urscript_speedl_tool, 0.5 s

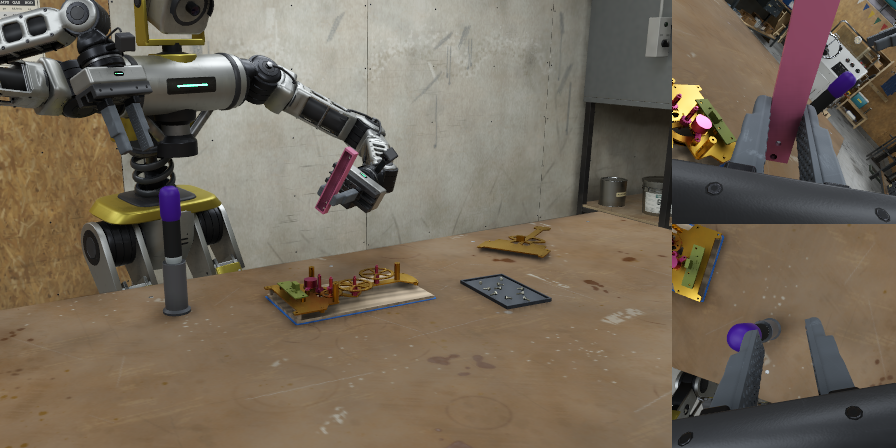R -314 153 1080, 36 91 -22, -53 0 -85, 33. L -13 280 1284, -52 0 -85, -74 -50 45, 21. Base. Camera 450, 0 25 97, 100 1 0

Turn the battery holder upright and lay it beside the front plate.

speedl(in_tool([0.020, -0.041, 0.014, 0.22, -0.11, 0.36]), a=5) # right
rq_move(122) # right
speedl(in_tool([0.016, 0.010, -0.001, 0.00, 0.00, 0.00]), a=5) # left
rq_move(255) # left
set_base([0.000, 0.000, 0.000])
